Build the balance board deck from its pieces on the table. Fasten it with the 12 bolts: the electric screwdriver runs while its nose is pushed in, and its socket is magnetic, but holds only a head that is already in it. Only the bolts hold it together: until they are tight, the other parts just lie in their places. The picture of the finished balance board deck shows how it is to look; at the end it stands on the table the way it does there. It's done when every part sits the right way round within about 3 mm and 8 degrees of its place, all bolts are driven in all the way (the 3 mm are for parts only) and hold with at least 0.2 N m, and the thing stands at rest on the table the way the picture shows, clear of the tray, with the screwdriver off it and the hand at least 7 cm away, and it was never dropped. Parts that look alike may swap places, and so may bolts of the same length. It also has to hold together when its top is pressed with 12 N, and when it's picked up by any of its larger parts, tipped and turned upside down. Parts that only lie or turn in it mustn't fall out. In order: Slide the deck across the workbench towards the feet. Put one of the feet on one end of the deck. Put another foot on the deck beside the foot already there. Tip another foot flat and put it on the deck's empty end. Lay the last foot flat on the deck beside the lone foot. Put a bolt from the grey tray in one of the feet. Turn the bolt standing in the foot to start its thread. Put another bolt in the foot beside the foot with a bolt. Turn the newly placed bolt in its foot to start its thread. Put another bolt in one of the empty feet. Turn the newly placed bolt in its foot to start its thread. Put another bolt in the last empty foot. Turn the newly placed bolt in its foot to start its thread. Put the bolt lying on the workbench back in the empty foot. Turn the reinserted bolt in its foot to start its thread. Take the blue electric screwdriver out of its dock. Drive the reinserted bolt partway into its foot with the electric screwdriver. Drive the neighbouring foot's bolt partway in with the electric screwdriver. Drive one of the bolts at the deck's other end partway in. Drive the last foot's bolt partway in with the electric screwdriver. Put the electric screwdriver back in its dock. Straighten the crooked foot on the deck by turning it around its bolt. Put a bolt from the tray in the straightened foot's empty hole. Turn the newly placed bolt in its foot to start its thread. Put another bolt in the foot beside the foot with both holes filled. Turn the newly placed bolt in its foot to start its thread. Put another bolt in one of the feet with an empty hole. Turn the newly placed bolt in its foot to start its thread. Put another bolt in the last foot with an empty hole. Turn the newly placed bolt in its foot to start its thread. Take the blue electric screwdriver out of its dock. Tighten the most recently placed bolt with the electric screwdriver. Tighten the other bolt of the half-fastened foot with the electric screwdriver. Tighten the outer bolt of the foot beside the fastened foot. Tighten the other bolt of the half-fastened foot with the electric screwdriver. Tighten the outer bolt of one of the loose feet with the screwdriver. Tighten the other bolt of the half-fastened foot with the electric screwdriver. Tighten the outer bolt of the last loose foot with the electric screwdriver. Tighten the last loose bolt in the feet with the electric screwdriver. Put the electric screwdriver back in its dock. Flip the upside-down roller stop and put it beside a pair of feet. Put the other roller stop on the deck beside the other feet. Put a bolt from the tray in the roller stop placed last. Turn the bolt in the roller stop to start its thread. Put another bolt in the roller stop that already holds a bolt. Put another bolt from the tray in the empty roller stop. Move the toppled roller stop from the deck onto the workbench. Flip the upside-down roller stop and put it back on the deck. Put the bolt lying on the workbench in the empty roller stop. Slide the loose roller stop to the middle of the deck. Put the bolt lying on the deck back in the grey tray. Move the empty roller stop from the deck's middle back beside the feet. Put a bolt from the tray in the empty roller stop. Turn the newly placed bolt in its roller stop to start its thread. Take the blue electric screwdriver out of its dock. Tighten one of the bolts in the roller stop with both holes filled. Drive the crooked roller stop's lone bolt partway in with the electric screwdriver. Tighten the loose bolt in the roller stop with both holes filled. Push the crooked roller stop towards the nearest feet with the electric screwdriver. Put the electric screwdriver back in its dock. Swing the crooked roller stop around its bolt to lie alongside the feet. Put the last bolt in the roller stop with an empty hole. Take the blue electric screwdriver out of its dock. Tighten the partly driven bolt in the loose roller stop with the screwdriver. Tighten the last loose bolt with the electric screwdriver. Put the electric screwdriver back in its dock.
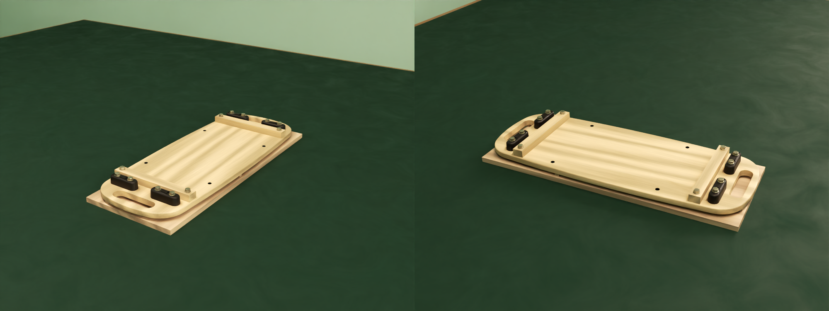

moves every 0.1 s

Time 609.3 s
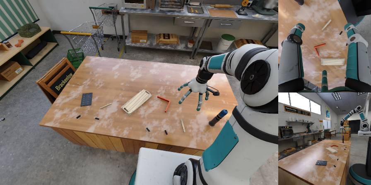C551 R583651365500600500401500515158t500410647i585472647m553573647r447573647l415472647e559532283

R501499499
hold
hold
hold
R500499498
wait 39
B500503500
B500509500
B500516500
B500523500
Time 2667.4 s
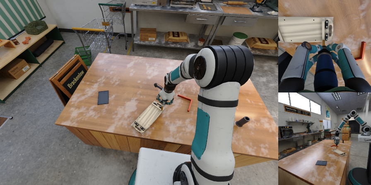C551 R547686378500600505600501491028t500476646i521492647m515515646r491519646l477497646e549546309

Rt501531480i459518463l541504468
Rt501531480l541507467
Rt501531480
R500502498t501531480m477470473
Rt501531480
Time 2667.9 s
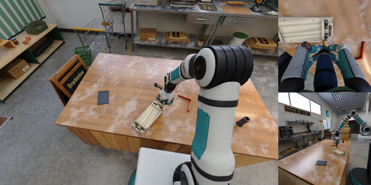C551 R547686379500600506600501491028t500475646i521494647m512517646r488518647l477494646e549546309

Rt501531480
Rt501531480
Rt501531480
Rt501531480
Rt501531480
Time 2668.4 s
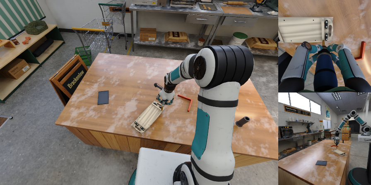C551 R547686379500600506600500490028t500475646i521494647m512516646r488518647l477494646e549546309

Rt502531480
Rt502531480
R500500498t502531480
R500498498t502531480
R495498495502500495500t502531480i458515462
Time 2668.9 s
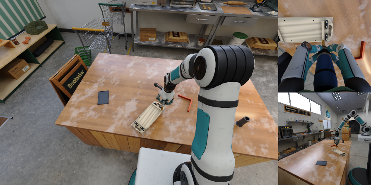C551 R547685379500600506600500490028t500475646i521494647m512516646r488518647l477494646e549546308

R487499491505500488500t502531480
R481500489507499484500t502531480
R480502489508500483500t502531480m476471473
R480503490508500483500t502531480
R480505490507500483500t502531480
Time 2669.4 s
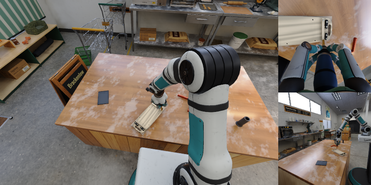C551 R540686375524596516597478489028t500475646i521494647m512517646r488518647l477494646e537544305

R484503492506500486500t502531480
R489498494504500491500t502531480
R495491496502500496500t502531480
R499486499t502531480m477470473
R500486506498500504500t502531480i458514462l541509467
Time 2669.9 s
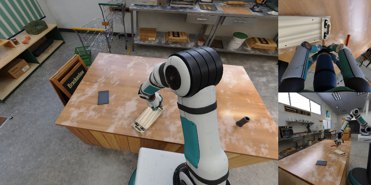C551 R534685372541588524591461487028t500475646i521495646m511517646r487517647l477493646e531545304

R499488515495500510500t502531479
R498490523494500515500t502531479l541510467
R498491527493500517500t502531479m478470473
R498492528493500517500t502531480
R498492528493500517500t502531480
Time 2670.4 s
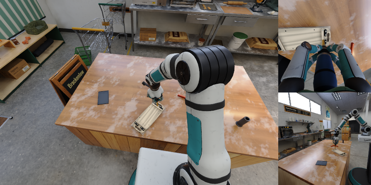C551 R532680384517598513598484490028t500475646i521495646m512517646r488517647l477493646e538546307

R499495523494500515500t502531480
R499500517496500511500t502531479
R500502509497500507500t502531480
Rt502531480
Rt502531479
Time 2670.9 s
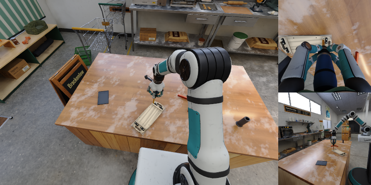C551 R531681392500600505600501491028t500475646i521495646m512517646r488517647l477493646e542550313

R501498498501500500500t502531479
R501498499t502531479
Rt502531479i458514461
Rt502531479
Rt502531479
Rt502531479
Rt502531479
Rt502531479
Rt502531479
Rt502531479
Rt502531479
Rt502531479i457513461
Rt502531479
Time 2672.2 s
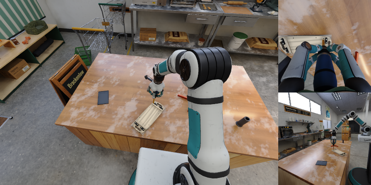C551 R531681392500600506600501491028t500475646i521494646m512516646r488517647l477493646e542550313

Rt502531479
Rt502531479l541510467
R499498500t502531479
R498500501t502531479
R498501502t502531479
R499501501t502531480r524464464
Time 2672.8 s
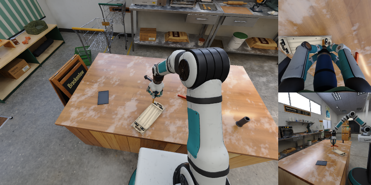C551 R530681393500600506600501491028t500475646i521494646m512516646r488517647l477494646e542551314

R500501500t502531480
R501502500t502531479
R501502500t502531479
R501501499t502531479
R500500499t502531480
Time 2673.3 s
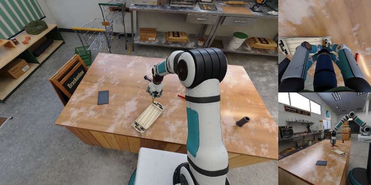C551 R530683394500600506600501491028t500475646i521494646m512516646r488517647l477494646e541552315

R500502498t502531480i458513462
R501503499t502531480
R501504499t502531480
Rt502531479i457514461
R501504498t502531479
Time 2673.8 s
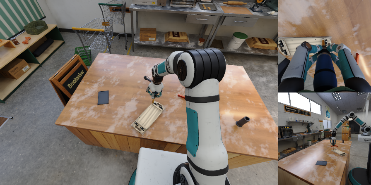C551 R530684394500600506600500491028t500475646i521494646m512516646r488517647l477494646e541553316

Rt502531479
R501503498t502531480i458513462
Rt502531480
Rt502531479i458513461
Rt502531479
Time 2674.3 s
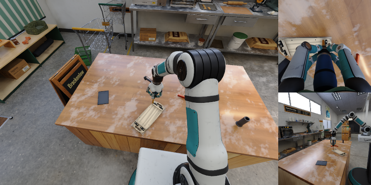C551 R530684394500600506600501491028t500475646i521494646m512516646r488517647l477494646e541553316

R502503497t502531479
Rt502531479i458513462
R502503498t502531479
R502502499t502531479
R501502500500500500500t502531479
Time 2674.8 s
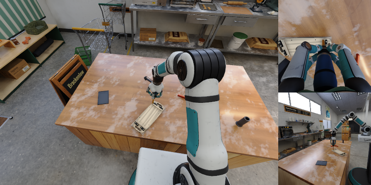C551 R530685394500600506600501491028t500475646i521494646m512516646r488517647l477494646e541553316

R500503500t502531479
Rt502531479
Rt502531479
R500502498t502531479
Rt502531479
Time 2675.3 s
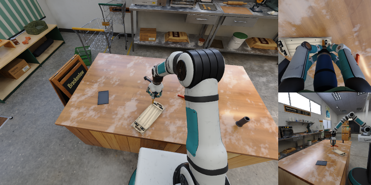C551 R529685394500600506600501491028t500475646i521494646m512516646r488517647l477494646e541553316

R500503497t502531479
Rt502531479
R501502498t502531479
Rt502531479
Rt502531479
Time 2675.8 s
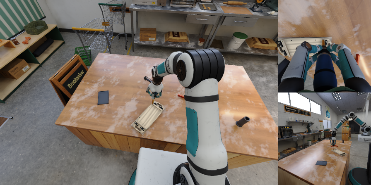C551 R529685394500600506600501491028t500475646i521494646m512516646r488517647l477494646e541553316

Rt502531479m477471474
Rt502531479
R501503498t502531479
Rt502531479
Rt502531479
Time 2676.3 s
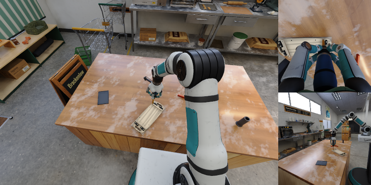C551 R529685394500600506600501491028t500475646i521494646m512516646r488517647l477494646e541553316

Rt502531479
Rt502531479
R501503498t502531479
Rt502531479
Rt502531479
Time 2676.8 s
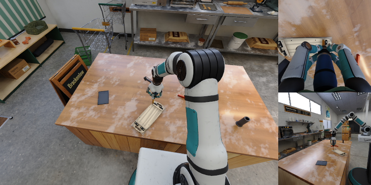C551 R529685394500600506600501491028t500475646i521494646m512516646r488517647l477494646e541553316

Rt502531479
Rt502531479
Rt502531479
Rt502531479
R501503498t502531479
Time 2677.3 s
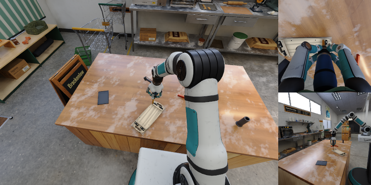C551 R529685394500600506600501491028t500475646i521494646m512516646r488517647l477494646e541553316

Rt503531479
Rt503531479
Rt503531479i458514462
Rt503531479
Rt503531480
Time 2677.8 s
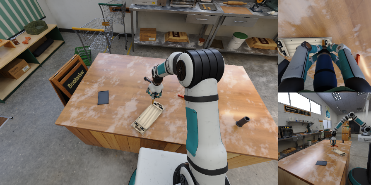C551 R530686394500600506600501491028t500475646i521494646m512516646r488517647l477494646e541553316

Rt503531479
R501503499t503531479
Rt503531479i458513461
Rt503531479
Rt503531479
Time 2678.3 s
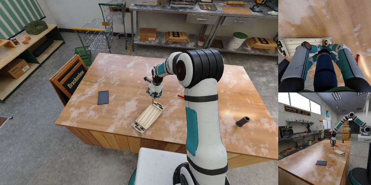C551 R529686394500600506600501491028t500476646i521492646m514515647r490519646l477496646e541554317

R502503498t503531480i458516462r520462465l541505468
Rt503531480
R501502498t503531480l541507468
Rt503531479i457514459
Rt503531479i457514459
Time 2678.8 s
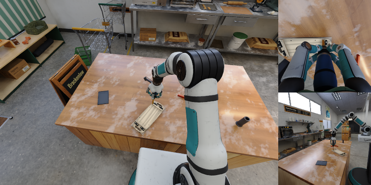C551 R530686394500600506600501491028t500475646i521494646m512517647r488517647l477493646e541554317

Rt503531480i457514460l541509468
Rt503531480i458514462
Rt503531480i458514461
Rt503531479i457514460
Rt503531480
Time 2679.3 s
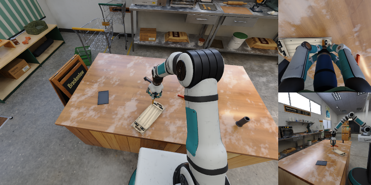C551 R530686394500600506600501491028t500475646i521495646m511517647r487517647l477494646e541554317

Rt503531480
Rt503531480i457513461
Rt503531480
Rt503531480r524464465
Rt503531480
